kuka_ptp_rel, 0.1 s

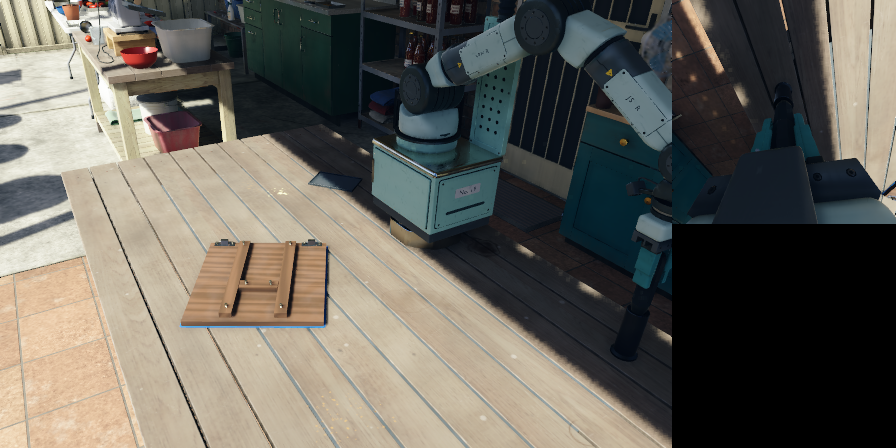R joints -89 53 9 75 -9 52 16, -41 561 180, 0 0 -100, 100 -10 0, 29. Camera 830 963 729, -43 -75 -49, -87 50 0

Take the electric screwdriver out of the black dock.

PTP_REL {A1 0.17, A2 -1.38, A3 0.20, A4 -0.26, A5 0.17, A6 1.64, A7 -0.17}
GRIP(0.0)
